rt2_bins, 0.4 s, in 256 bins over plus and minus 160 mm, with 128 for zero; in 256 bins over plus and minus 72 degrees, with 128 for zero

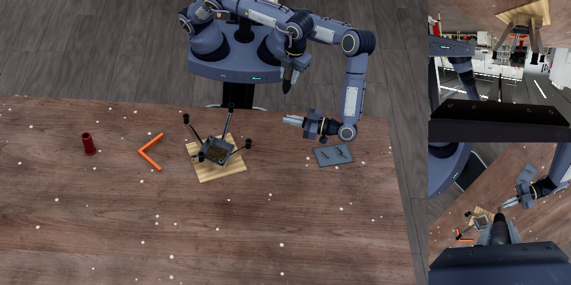R 436 148 440, 0 0 -100, 57 82 0, 31. L 448 171 232, -26 -96 -10, 97 -26 1, 4. Base. Camera 1623 -53 1661, -59 -2 -81, -7 100 2

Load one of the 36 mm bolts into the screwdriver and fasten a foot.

0 128 128 124 128 128 128 255 125 117 133 127 129 128 255 128 128 128
